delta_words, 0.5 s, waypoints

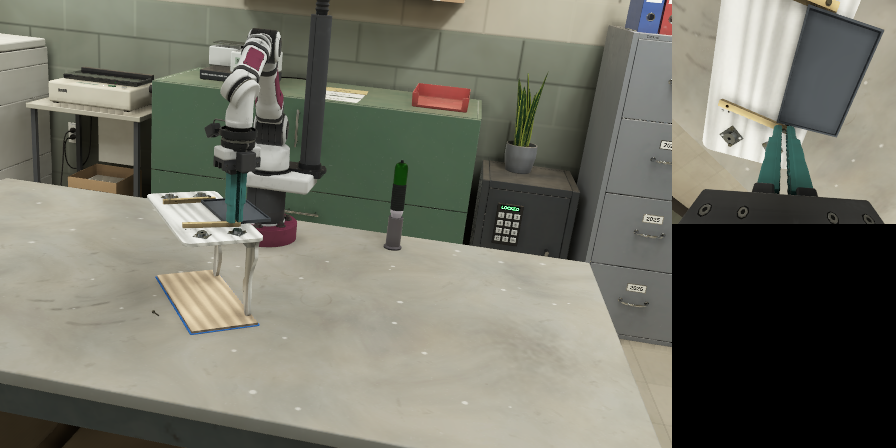R -156 457 1354, 0 100 0, 78 0 62, 6. Camera 669, 3 32 95, 100 -9 0

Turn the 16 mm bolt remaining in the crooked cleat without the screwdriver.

R down 1 near 1 tipaway 1 ccw 59 close 6
